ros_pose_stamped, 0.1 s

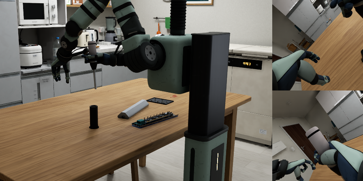R 444 157 1110, 3 100 1, 100 -3 4, 0, tips 15 47 100, 18 60 105, 4 36 102, -9 41 98. L 458 286 1023, -1 -10 -100, -100 3 0, 55, tips 13 -6 104, 20 -73 105, 6 -73 105, -9 -34 55. Base. Camera -766 1222 1326, 63 -74 -23, -76 -65 1
right_pose: {position: {x: 0.4436, y: 0.1572, z: 1.1105}, orientation: {x: -0.497, y: -0.499, z: -0.519, w: 0.485}}
right_gripper: {position: 0.0000}
right_thumb: {thumb_x: 0.0147, thumb_y: 0.0472, thumb_z: 0.0996}
right_index: {index_x: 0.0178, index_y: 0.0598, index_z: 0.1050}
right_middle: {middle_x: 0.0038, middle_y: 0.0356, middle_z: 0.1017}
right_ring: {ring_x: -0.0094, ring_y: 0.0410, ring_z: 0.0982}
left_pose: {position: {x: 0.4583, y: 0.2862, z: 1.0231}, orientation: {x: 0.695, y: -0.717, z: 0.034, w: 0.036}}
left_gripper: {position: 0.0553}
left_thumb: {thumb_x: 0.0130, thumb_y: -0.0055, thumb_z: 0.1045}
left_index: {index_x: 0.0201, index_y: -0.0734, index_z: 0.1052}
left_middle: {middle_x: 0.0056, middle_y: -0.0733, middle_z: 0.1050}
left_ring: {ring_x: -0.0086, ring_y: -0.0338, ring_z: 0.0555}
base: {forward: 0.0000, left: 0.0000, turn_left: 0.000}

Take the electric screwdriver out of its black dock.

right_pose: {position: {x: 0.4398, y: 0.1600, z: 1.1108}, orientation: {x: -0.494, y: -0.501, z: -0.542, w: 0.459}}
right_thumb: {thumb_x: 0.0173, thumb_y: 0.0732, thumb_z: 0.0826}
right_index: {index_x: 0.0180, index_y: 0.0556, index_z: 0.1042}
right_middle: {middle_x: 0.0057, middle_y: 0.0221, middle_z: 0.0941}
right_ring: {ring_x: -0.0093, ring_y: 0.0406, ring_z: 0.0987}
left_pose: {position: {x: 0.4512, y: 0.2837, z: 0.9765}, orientation: {x: 0.666, y: -0.737, z: 0.076, w: 0.089}}
left_gripper: {position: 0.0551}
left_thumb: {thumb_x: 0.0130, thumb_y: -0.0054, thumb_z: 0.1045}
left_index: {index_x: 0.0201, index_y: -0.0736, index_z: 0.1052}
left_middle: {middle_x: 0.0056, middle_y: -0.0735, middle_z: 0.1050}
left_ring: {ring_x: -0.0086, ring_y: -0.0340, ring_z: 0.0551}
base: {forward: -0.0001, left: -0.0001, turn_left: 0.000}
